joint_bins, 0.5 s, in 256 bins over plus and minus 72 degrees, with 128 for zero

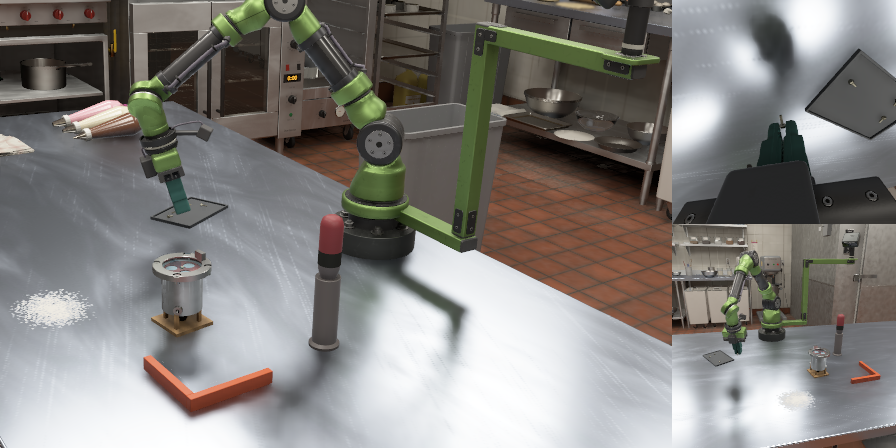R joints 43 34 15 99 -35 77 -24, 312 -210 63, -28 9 -96, -33 -94 1, 6. Camera 1037 1230 657, -57 -74 -36, -81 59 6

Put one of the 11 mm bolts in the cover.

106 130 135 123 102 148 95 0
